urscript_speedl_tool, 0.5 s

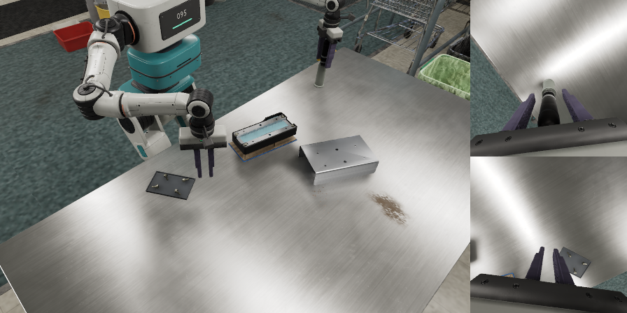R -81 831 772, 0 100 0, -99 0 -10, 22. L 406 856 1482, 0 100 0, 31 0 -95, 70. Base. Camera 1745, 1 70 71, 100 -1 0

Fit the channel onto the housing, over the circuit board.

speedl(in_tool([0.000, 0.000, 0.000, 0.00, 0.00, 0.00]), a=5) # right
rq_move(210) # right
speedl(in_tool([-0.021, 0.000, -0.006, 0.00, 0.00, 0.00]), a=5) # left
rq_move(104) # left
set_base([0.000, 0.000, 0.000])
